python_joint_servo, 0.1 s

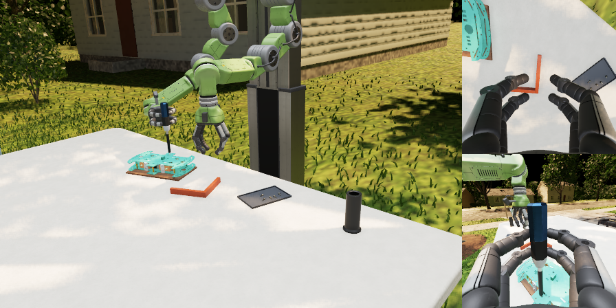R joints 17 -21 52 34 125 -106 9, 469 -57 194, 35 94 1, 94 -35 -2, 21, tips 18 -19 145, 18 18 144, -18 19 144, -18 -18 144. L joints 7 -17 69 41 39 -116 -29, 492 250 141, 0 0 -100, -50 87 0, 33, tips 18 25 146, 18 -25 147, -18 -25 146, -18 25 147. Torso joints 815. Base. Camera 1262 1208 550, -63 -70 -33, -73 68 -5
right.servo_j([0.305, -0.375, 0.906, 0.589, 2.188, -1.853, 0.153])
right.gripper.move(0.021)
right.move_thumb(0.018, -0.019, 0.145)
right.move_index(0.018, 0.018, 0.144)
right.move_middle(-0.018, 0.019, 0.144)
right.move_ring(-0.018, -0.018, 0.144)
left.servo_j([0.127, -0.289, 1.210, 0.722, 0.673, -2.018, -0.507])
left.gripper.move(0.033)
left.move_thumb(0.018, 0.025, 0.146)
left.move_index(0.018, -0.025, 0.147)
left.move_middle(-0.018, -0.025, 0.146)
left.move_ring(-0.018, 0.025, 0.147)
torso.move(0.815)
base.move(0.000, 0.000, 0.000)

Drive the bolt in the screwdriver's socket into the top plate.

right.servo_j([0.306, -0.368, 0.897, 0.583, 2.188, -1.854, 0.147])
right.gripper.move(0.006)
right.move_thumb(0.018, 0.005, 0.134)
right.move_index(0.019, -0.017, 0.124)
right.move_middle(-0.017, -0.017, 0.125)
right.move_ring(-0.017, 0.018, 0.123)
left.servo_j([0.127, -0.287, 1.209, 0.721, 0.672, -2.018, -0.507])
left.move_index(0.018, -0.024, 0.147)
left.move_middle(-0.018, -0.025, 0.147)
